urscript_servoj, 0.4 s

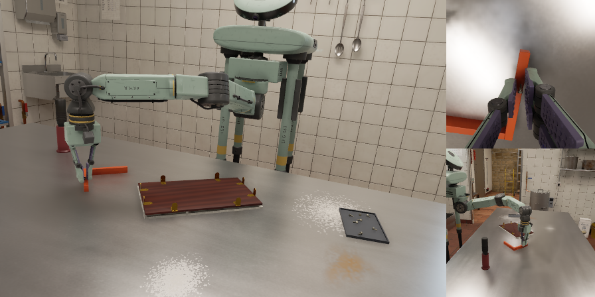R joints -2 105 101 61 72 88 -110, 800 -306 37, 0 0 -100, 80 -60 0, 10. Torso joints 543. Base. Camera 1493 331 403, -91 -30 -29, -34 94 8
servoj([-0.0380, 1.8298, 1.7655, 1.0731, 1.2554, 1.5314, -1.9282])
rq_move(233)
set_torso([0.543])
set_base([0.000, 0.000, 0.0000])

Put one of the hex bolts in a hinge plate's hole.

servoj([0.0021, 1.8849, 1.8228, 1.1341, 1.3384, 1.5380, -1.9688])
rq_move(223)
set_base([0.000, 0.000, 0.0001])
